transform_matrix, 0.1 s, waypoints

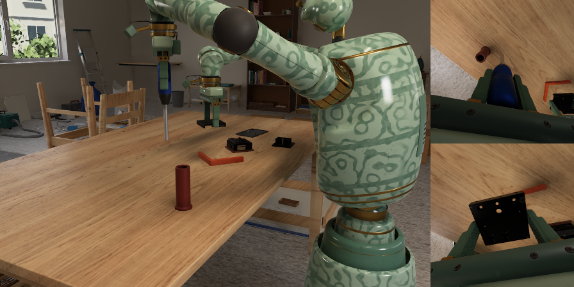R 523 62 162, -1 0 -100, 72 -70 -1, 80. L 502 380 321, 0 1 -100, 50 -86 -1, 34. Base. Camera -80 1264 427, 43 -87 -25, -90 -44 0
right matrix: 0.695 0.719 -0.010 0.523 0.719 -0.695 -0.001 0.062 -0.008 -0.006 -1.000 0.162; gripper: 0.080
left matrix: 0.864 0.503 0.002 0.502 0.503 -0.864 0.010 0.380 0.007 -0.008 -1.000 0.321; gripper: 0.034
base: 0.000 0.000 0.000

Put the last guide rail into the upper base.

right matrix: 0.695 0.719 -0.010 0.523 0.719 -0.695 -0.001 0.061 -0.008 -0.007 -1.000 0.163; gripper: 0.069
left matrix: 0.864 0.503 0.007 0.501 0.503 -0.864 -0.003 0.378 0.005 0.006 -1.000 0.322; gripper: 0.000
base: 0.000 -0.090 0.003
